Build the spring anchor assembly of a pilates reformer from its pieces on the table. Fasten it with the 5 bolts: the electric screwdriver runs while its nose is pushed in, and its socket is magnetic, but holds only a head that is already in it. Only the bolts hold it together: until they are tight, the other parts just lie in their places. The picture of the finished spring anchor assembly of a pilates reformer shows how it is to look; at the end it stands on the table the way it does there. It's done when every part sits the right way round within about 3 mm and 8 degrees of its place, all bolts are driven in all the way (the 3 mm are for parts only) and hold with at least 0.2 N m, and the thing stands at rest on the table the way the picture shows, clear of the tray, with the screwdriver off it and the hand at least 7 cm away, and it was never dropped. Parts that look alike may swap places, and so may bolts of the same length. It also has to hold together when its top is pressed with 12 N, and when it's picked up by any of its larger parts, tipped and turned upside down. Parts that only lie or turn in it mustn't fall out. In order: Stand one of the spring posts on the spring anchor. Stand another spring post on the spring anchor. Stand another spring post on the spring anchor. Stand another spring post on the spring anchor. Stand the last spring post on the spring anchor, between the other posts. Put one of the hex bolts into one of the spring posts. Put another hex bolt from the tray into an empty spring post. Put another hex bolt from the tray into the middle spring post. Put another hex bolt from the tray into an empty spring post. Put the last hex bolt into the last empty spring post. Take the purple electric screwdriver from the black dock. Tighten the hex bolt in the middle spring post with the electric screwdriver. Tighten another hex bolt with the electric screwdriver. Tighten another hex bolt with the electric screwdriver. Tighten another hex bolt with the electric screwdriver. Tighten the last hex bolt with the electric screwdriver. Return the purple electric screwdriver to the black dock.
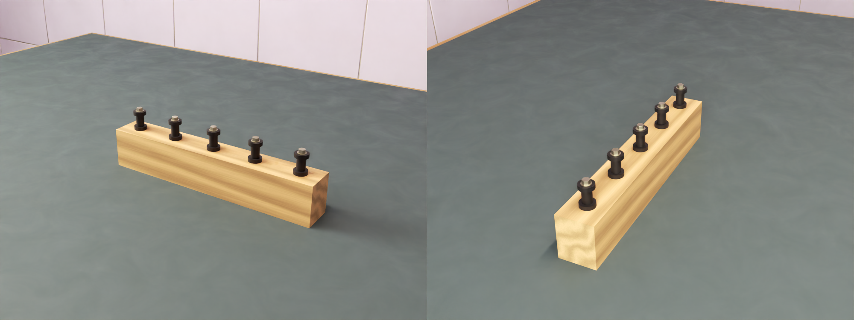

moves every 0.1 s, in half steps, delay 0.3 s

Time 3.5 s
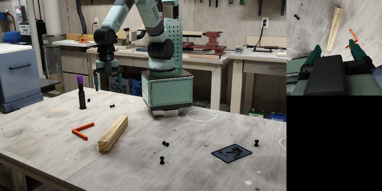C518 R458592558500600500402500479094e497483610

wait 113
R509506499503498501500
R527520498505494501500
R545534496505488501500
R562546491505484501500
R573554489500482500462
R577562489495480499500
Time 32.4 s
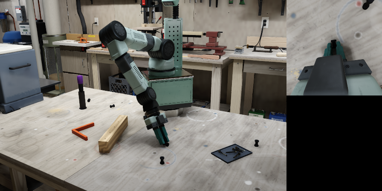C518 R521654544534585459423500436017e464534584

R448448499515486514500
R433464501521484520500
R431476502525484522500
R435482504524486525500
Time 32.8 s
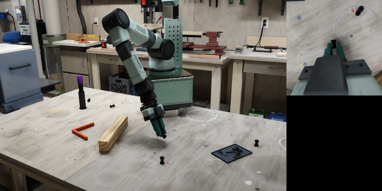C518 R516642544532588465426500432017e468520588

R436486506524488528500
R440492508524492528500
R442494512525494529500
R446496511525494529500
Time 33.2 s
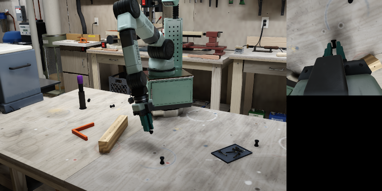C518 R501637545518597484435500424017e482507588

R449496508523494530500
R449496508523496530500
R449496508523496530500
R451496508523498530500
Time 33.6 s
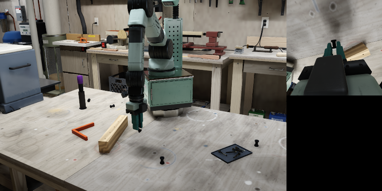C518 R488636547498600502438500421017e498504582

R456496508523498530500
R459496509523498530500
R459496509523500530500e558544468
R459498509523500530500
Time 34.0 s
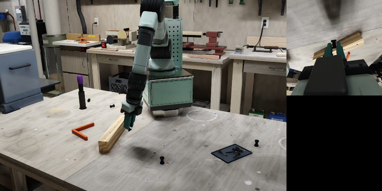C518 R477634548475595519440500420017e511508575

R463498508523500530500
R463496508523500530500
R466498509522500529500
R466498509522502529500
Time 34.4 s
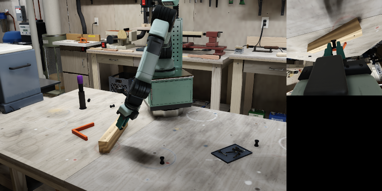C518 R468634550455582534440500420017e522517568

R469500507521502527500
R478502506515500521500
R483508506511500514500
R488514503508500509500
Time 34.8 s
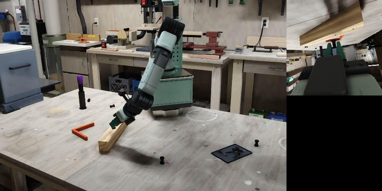C518 R461633552440566546439500421017e529530563

R494514501
R500508500501500502500
R500502500
hold
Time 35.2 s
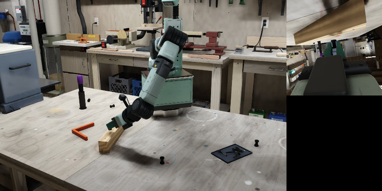C518 R457635553433554552439500421017e532539560

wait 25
R500502500
R500508500
R497512499
R497510499
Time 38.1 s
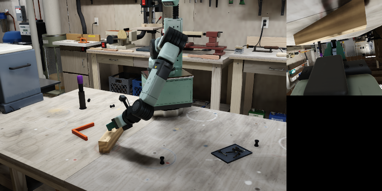C518 R457635553433553552439500421017e532541559

R500508500
R501506502
R501504502
R500504500
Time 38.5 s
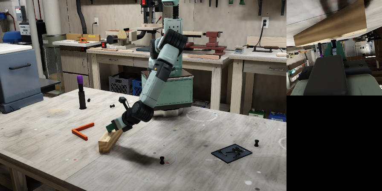C518 R457637553433553552439500421017e531542559

R500504500500500500517
hold
hold
hold
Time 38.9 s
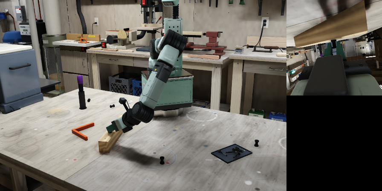C518 R457638553433553552439500421017e531543559

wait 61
R500498500
R508486493499502498500
R516472488497506495500
R529476482491512489500
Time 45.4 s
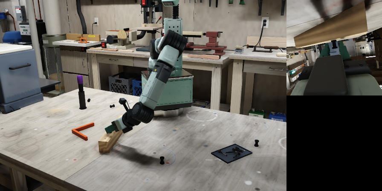C518 R457639553433553552439500421034e531543559

R539484479486518485500
R544494476482522483500
R546500475480522482510
R550502475480522482500
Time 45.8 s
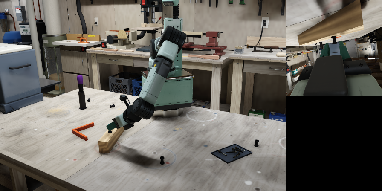C518 R461635551438557553435500424034e530538560

R550502475480524482500
R546504475478524483500
R543502474476524484500
R545504478477522486500
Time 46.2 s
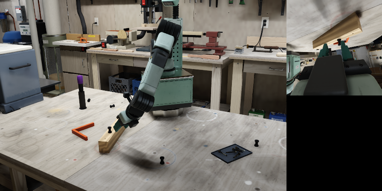C518 R471634545455572553424500435044e525531562

R545504478476524487500
R547504477476524487500
R545504473477524488500
R546506472476524491500
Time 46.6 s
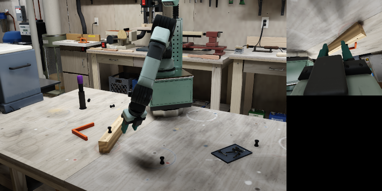C518 R481635540473585546413500450044e521526564

R547508474474522492500
R548508476474522492500
R544506476473524493500
R543508474474524495500
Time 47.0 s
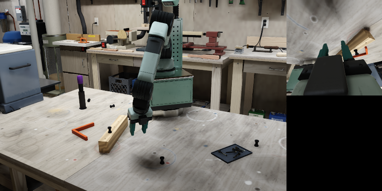C518 R490636535487593534406500465044e520521566

R543510474474524495500
R546512475473524498500
R544512476474524499500
R540514478476522498500
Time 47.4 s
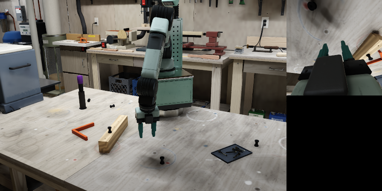C518 R501638529497599514401500485044e521516569

R537518476477520500500
R529524475480518502500
R523532477485514502500
R513532483491508501500
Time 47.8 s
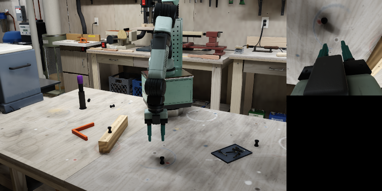C518 R511640523500600495400500503044e524514570

R503526489
R498516497
hold
R500500500
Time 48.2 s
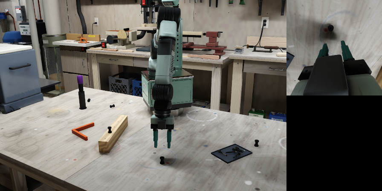C518 R516647519497599484401500514044e527518568

hold
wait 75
R500500493502500499500
R497498479508500498500
R495496465515500498500
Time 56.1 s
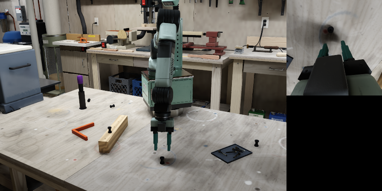C518 R516649518497599483401500514044e527520567

R495496454518500499500
R496498455518500499500
R496500467512500497500
R498500480508500498500
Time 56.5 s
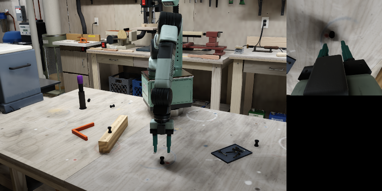C518 R516648512499600491401500514044e528523566

R499500491
hold
hold
hold
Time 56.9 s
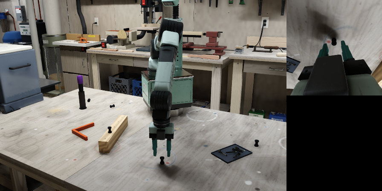C518 R515648506500600500401500514044e529531562

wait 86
R500502500
R498516501501500502500
R498528501
R499528498
R501522497
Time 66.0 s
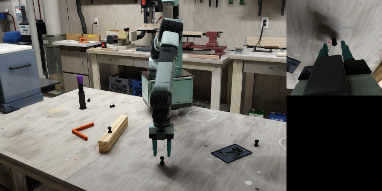C518 R515648506500600500401500514044e529531562

R502514499
R503512501
R502508499
R499504498
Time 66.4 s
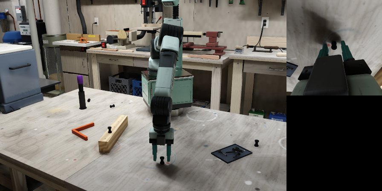C518 R515654506499600500401499514044e529536561

R497504499
hold
hold
R500500500500500500460
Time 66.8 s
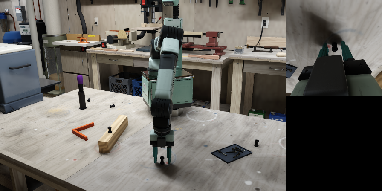C518 R515656506499600500401499514044e529537560

R500500500500500500460
R500500500500500500460
R500500500500500500466
hold
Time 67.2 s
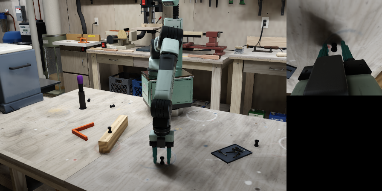C518 R515656506499600500401499514042e529538560

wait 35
R500492500
R498472501
R491452505500496500500e503462512
R475442513502490499500
